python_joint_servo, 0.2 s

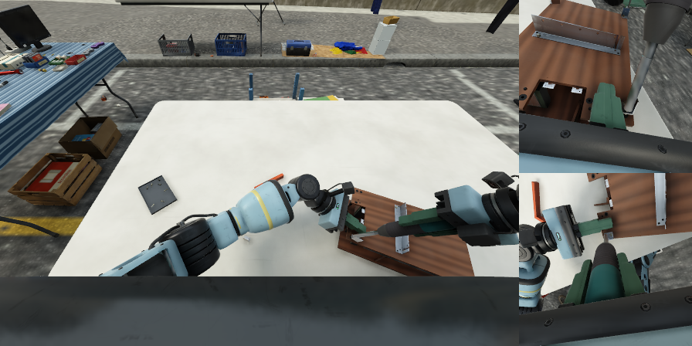R joints 94 100 -81 139 -81 60 -120, 313 -328 228, 20 40 -89, -36 -82 -45, 32. L joints 64 -15 -66 55 93 -57 106, 361 -288 94, -37 -82 -44, -91 41 -1, 0. Torso joints 459. Base. Camera 155 0 609, 62 0 -78, 0 -100 0
right.servo_j([1.641, 1.744, -1.411, 2.433, -1.414, 1.039, -2.088])
right.gripper.move(0.032)
left.servo_j([1.112, -0.259, -1.148, 0.964, 1.626, -0.995, 1.848])
left.gripper.move(0.000)
torso.move(0.459)
base.move(0.000, 0.000, 0.000)

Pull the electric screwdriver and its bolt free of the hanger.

right.servo_j([1.646, 1.736, -1.407, 2.429, -1.401, 1.027, -2.088])
right.gripper.move(0.000)
left.servo_j([1.114, -0.260, -1.162, 0.950, 1.607, -0.996, 1.859])
